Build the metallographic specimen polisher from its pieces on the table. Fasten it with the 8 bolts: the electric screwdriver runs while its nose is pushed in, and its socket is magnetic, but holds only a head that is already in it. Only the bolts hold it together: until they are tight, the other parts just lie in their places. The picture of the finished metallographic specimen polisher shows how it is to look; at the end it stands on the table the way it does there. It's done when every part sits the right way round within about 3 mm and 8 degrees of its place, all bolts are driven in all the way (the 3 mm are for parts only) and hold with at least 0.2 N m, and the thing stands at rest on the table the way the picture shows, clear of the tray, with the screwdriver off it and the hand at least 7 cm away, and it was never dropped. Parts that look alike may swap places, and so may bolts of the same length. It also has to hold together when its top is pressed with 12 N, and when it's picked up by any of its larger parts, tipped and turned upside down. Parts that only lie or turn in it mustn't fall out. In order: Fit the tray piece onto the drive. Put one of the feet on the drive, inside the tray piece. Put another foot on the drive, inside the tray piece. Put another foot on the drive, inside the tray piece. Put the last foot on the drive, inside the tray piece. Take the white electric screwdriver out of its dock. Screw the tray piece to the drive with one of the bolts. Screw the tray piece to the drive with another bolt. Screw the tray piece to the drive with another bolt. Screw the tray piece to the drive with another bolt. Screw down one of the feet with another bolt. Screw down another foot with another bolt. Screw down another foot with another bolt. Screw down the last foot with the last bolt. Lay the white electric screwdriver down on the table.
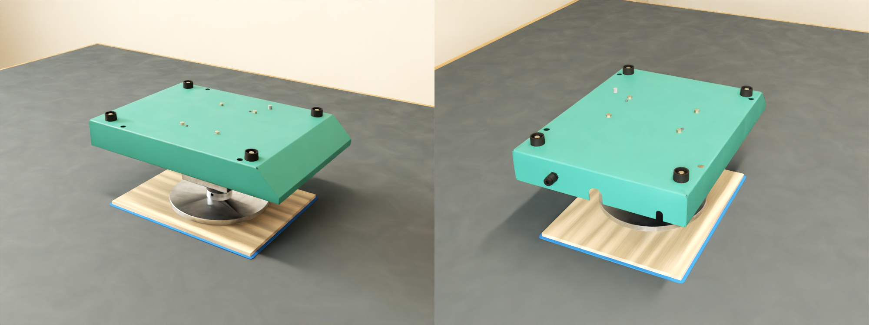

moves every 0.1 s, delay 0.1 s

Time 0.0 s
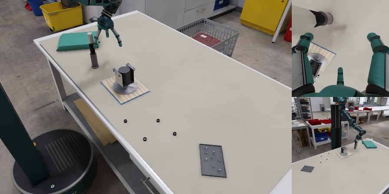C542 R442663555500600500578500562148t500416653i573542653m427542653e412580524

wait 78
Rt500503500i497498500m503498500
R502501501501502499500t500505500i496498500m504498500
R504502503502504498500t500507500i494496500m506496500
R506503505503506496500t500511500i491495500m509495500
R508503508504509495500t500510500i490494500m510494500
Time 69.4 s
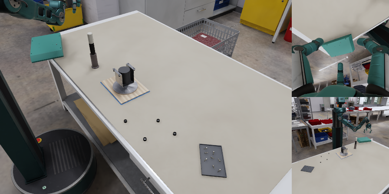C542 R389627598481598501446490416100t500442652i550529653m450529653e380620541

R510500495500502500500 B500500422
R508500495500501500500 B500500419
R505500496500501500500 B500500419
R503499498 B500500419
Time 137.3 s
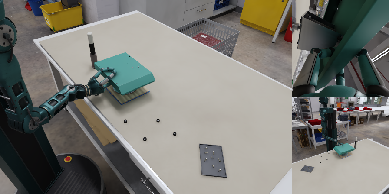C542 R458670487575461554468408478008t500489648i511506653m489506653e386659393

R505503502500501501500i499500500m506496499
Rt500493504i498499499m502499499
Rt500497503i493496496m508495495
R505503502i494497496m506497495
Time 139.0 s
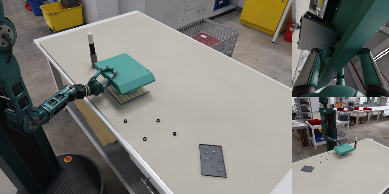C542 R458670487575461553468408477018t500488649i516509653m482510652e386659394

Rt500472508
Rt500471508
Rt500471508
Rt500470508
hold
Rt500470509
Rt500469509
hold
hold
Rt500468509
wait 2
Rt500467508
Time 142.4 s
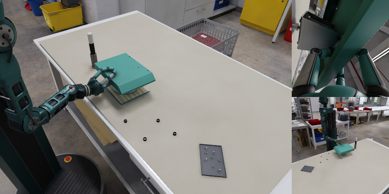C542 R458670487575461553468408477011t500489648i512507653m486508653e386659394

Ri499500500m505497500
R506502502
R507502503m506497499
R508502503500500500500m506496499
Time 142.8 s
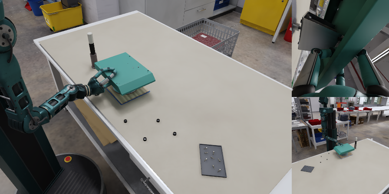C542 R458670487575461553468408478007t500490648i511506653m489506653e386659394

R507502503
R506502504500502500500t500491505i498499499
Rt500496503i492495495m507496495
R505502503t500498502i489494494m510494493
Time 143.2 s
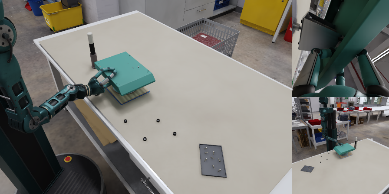C542 R458670488576461553468408478005t500491647i511506653m491505653e386659394

hold
R506502502i494497498m507496497
R506502501500499500500i495497498m506496497
R507502501m506496497
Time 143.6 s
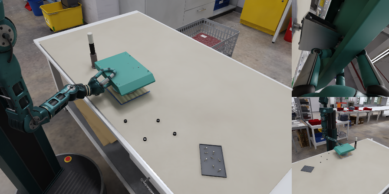C542 R458670488576462553469408478000t500491647i508504651m494504651e386659394

Rm506496496
R506501502i495496497m506495496
Ri495496497m506495496
R505502502501502499500i496496498m505495497
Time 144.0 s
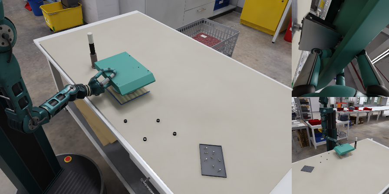C542 R459670488575462554469407478000t500491647i508504651m494504651e386659394

Rt500499501i498498499m502498499
Rt500500499i501500500m499500500
Rt500499500
Rt500498501i501501500m499501500
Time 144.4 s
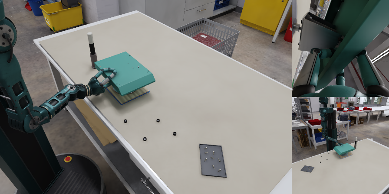C542 R459670488575461553469408478002t500491646i509505651m493504652e386659394

Rt500497502i502501500m499501500
Rt500496502m498501500
Rt500495502m499501499
hold
Rt500494503
R504502500t500493504i500500499
Rt500492505
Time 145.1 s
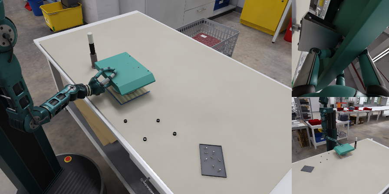C542 R459670488575461553468408478006t500491644i511506651m490506651e386659395

hold
Rt500491506
hold
Rt500490506m501499500
Rt500489506
hold
Rt500488507i500500501
hold
Rt500487507
Rt500487507
Rt500486507
Ri499499500
Rt500485508
hold
Rt500484508
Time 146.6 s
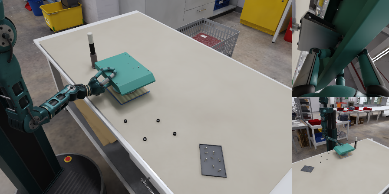C542 R459670488575461553468408477006t500490646i511506651m490506651e386659394

Ri500500499m501499500
hold
Rt500483508
hold
Rt500482508
hold
Rt500482508
hold
Rt500481508
hold
hold
Rt500480508
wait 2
Rt500480508
hold
Rt500480508
Rt500477510i502501502m500500501
Rt500486507i499500502m503499501
Rt500488506
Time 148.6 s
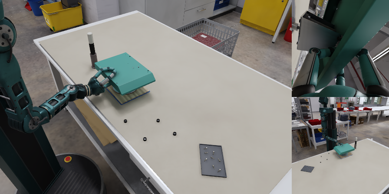C542 R458670487575460553468408477008t500488647i512507652m491505652e386659394

R508504503499500501500t500489506i496498501m505497500
R508503503t500489506i496497500
R507503504500501501500i495497499m501499499
R506503505500502501500t500489506m502499499
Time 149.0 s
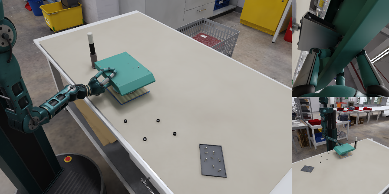C542 R459670488575461554468408478003t500490646i509505653m493504653e386659394

R506502504500502500500t500493505i493496496m508496496
R507503503t500497503i487493492m514492492
R508503502500499500500t500501501i484491489m517490488
R509502501500497500500
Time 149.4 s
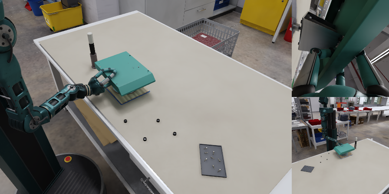C542 R459670488576462553469408478000t500491645i507504652m495503652e386659394

R509501501500498499500t500499502m515491490
R509501502500499499500
R508501503500501500500
R507500504500502500500m516491489
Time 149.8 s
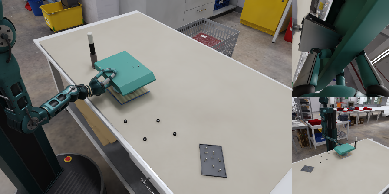C542 R459671488573462556470408477000t500492645i507504652m495503652e386659394

R506500504501502499500
R506501503501502499500
hold
Rt500499502i488493492m513493492
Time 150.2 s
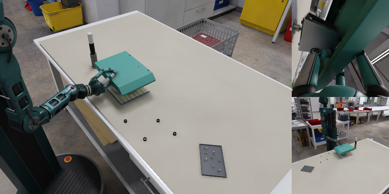C542 R459670488575462554469407478000t500492645i507504652m495503652e386659394

Rt500500501i495497497m505497497
Rt500499500i501500500m499500500
hold
Rt500497501i501501500m499501500
Rt500496502m499501500
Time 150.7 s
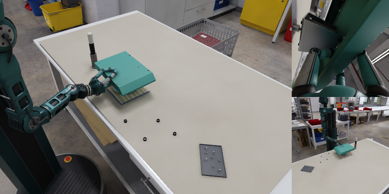C542 R459670488575462554469407477001t500492643i509505652m493504652e386659394

Ri501500499m499501499
Rt500495503
hold
Rt500494504
Rt500493505
hold
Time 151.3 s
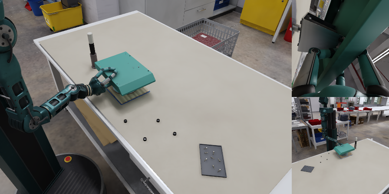C542 R459670488575462554469408477004t500491643i511506651m492505652e386659394

Rt500492506
Rt500491506i499499500
hold
Rt500490507
Rt500489507
hold
Rt500488507m500500501
hold
Rt500487507
hold
Rt500486508
Rt500486508m501499499
Rt500485508
hold
Rt500484508
hold
Rt500483509
hold
Rt500482509
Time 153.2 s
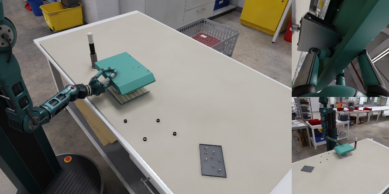C542 R459670488574461554469408477004t500490644i510506652m492505652e386659394

hold
hold
Rt500481509
hold
hold
Rt500480509
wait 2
Rt500480509
Rt500479509
hold
Rt500480510i497499501m503498500
R507503503t500485509m503498501
Rt500486508i497498500
R508503504t500489507i497498498m503498498
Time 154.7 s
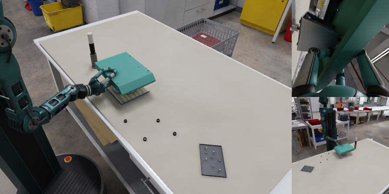C542 R459670488574461554468408477003t500489645i509505653m493504653e386659394

R509503503t500491506i493496496m506496495
Rt500491506
R509502502500500500500
R510502501500498500500
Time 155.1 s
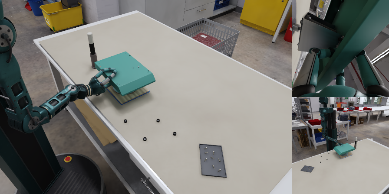C542 R459670488575461554469408477000t500491644i508504652m495503651e386659394

R511502501500497500500
R511502502i494497496
R509502503500502500500t500491506i493496496m506496496
R508502505500504500500i493496496m507496496
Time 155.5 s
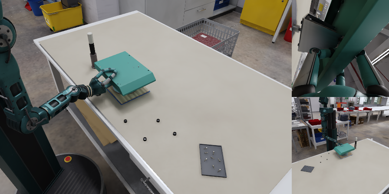C542 R459670488572462558470408476000t500491644i507504652m494503651e385659393

R506502505500505499500t500492506i492495495m508496495
R505502505500505499500i491495495m509495495
R506502504t500493505i490494494m510494494
R508502503500499499500
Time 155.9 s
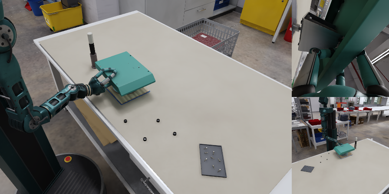C542 R459670488576462553469407478000t500492644i507504651m495503651e386659395

R509501502500497499500t500493505
hold
Rt500496503i494497497m506497497
Rt500500501i499500500m501500500
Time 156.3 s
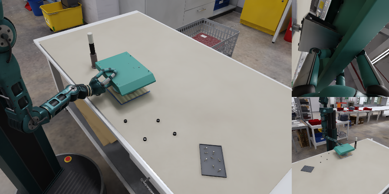C542 R459670488574462555469408478000t500492644i507504651m495503651e386659394

Rt500499500i501500500m499500500
Rt500498501i501501500m499501500
hold
hold
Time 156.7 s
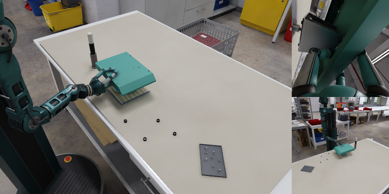C542 R460670488574462555469407478001t500493641i509505652m493504652e386659395

Rt500497503
Rt500496504i499499499m501500499
Rt500495504
hold
Rt500494505
hold
Rt500493506
hold
Rt500492506m501499499
Rt500492506
Rt500491507
hold
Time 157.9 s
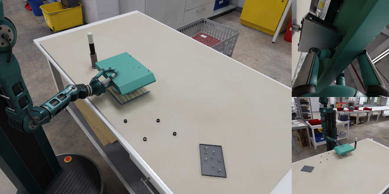C542 R460670488574462555469408478001t500492642i509505651m493504651e386659395

Rt500490507
Rt500489507m501499500
hold
Rt500489508i499499499
Rt500488508
hold
Rt500487508
hold
Rt500486508
hold
Ri500500501
Rt500485509
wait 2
Rt500484509
hold
Ri499500499
Rt500484509
Rt500483509
hold
Rt500475512i503501501m501500501
Rt500482510m502499501
Rt500484509
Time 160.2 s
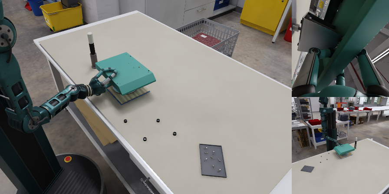C542 R459670488574461555468408478002t500491643i509505651m493504651e386659394

R508502503501500501500t500486508m500500499
R509503503501499501500t500490507i494497497m506497496
R510503502500497501500t500490507
R510502501500496500500
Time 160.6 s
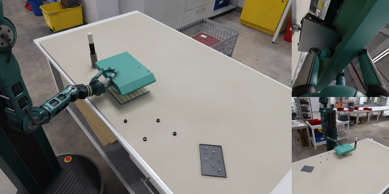C542 R459670488573461556469408477002t500492643i510506651m494504651e386659394

R510501502
R508501504501502501500t500489507m505497497
R506501505501504501500t500490507i495497497m506496496
R505501505500504500500t500491507i494496497m507496496
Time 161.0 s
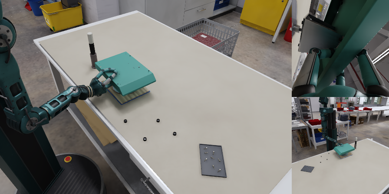C542 R460671488572462558470408477000t500492643i509505650m494503651e385659394

R505501504500503500500
R505501503
R507502501501499500500
R509501500501497500500
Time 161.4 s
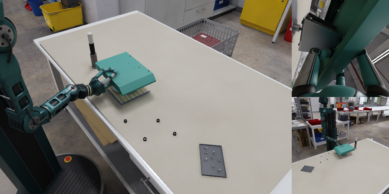C542 R459671488575462555469407478000t500492644i508504650m495503651e386659394

R508501501
R508501503
hold
Rt500493505i496498498m505497497
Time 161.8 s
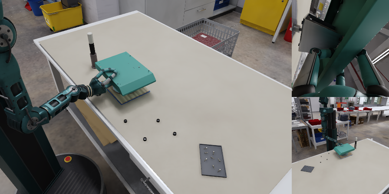C542 R459671488573462557470408477000t500492644i508505650m495503651e386659394

Rt500498502i499499499m502499499
Rt500499500i501500500m499500500
Rt500498501i501501500m499501500
hold
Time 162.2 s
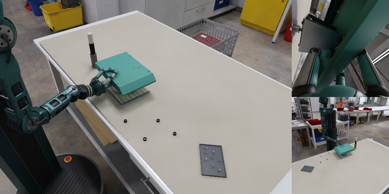C542 R460671488573462557470408477000t500493642i509505650m494504651e386659394

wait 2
Rt500497503
Rt500496504
Ri499499499
Rt500495505m502499499
hold
Rt500494506i499499500
hold
Rt500493506m502499499
Rt500492506
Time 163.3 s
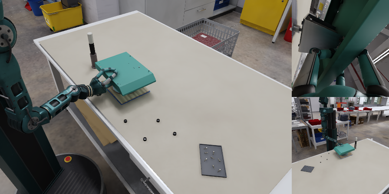C542 R460671488573462557470408477001t500493642i510506650m493504651e386659394

hold
Rt500491506m502499499
hold
Rt500491507
Rt500490507m503499499
hold
hold
Rt500489507
Rt500489508
Rt500488508
hold
hold
Rt500487508
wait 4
Rt500486508
hold
R507502502500501500500
hold
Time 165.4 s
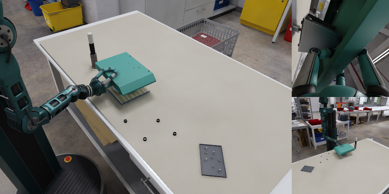C542 R460670488573462557469408477001t500492643i509505650m493504651e386659394

hold
Rt500479512i503502502m501499502
Rt500483510
R507502503i503502502m502499501
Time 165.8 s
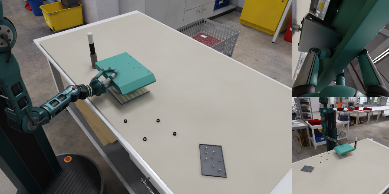C542 R459670488573461557469408477003t500491644i511506651m493504652e386659394

Rt500488507i496498498m504498497
R508502504t500493506i490494495m510494493
R507502505t500497504i484491490m515491489
R506501506501502500500
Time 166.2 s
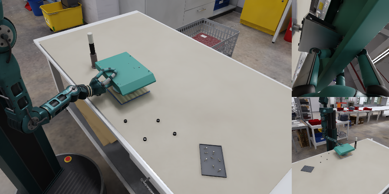C542 R460671488573462556469408477000t500492643i508505650m495503651e386659394

R504501507501503500500i488493493
R503501506501503500500
R504500504501500500500i489494493
R506501502501498500500
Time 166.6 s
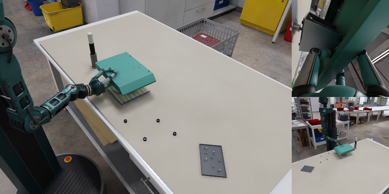C542 R459671488575462554469407478000t500492643i507504650m495503651e386659395

R508501501500497500500
R509501500500497499500
R510501501501497499500
R509501502501499500500
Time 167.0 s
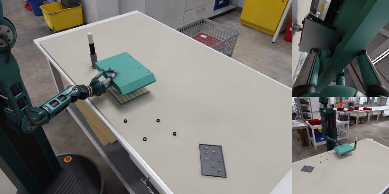C542 R460671488572462558469408477000t500492643i507504650m495503651e385659394

R507501504501502501500
R506501504502503500500
R506501504502502500500
Rt500498503i493496496m508495495
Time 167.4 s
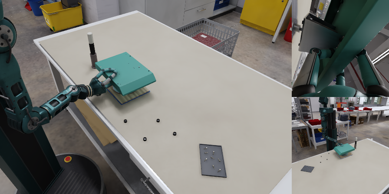C542 R460671488573462556469408477000t500493643i507504650m495503651e386659394

Rt500500501i499499499m501499499
Rt500499500i501500500m499500500
hold
Rt500498501
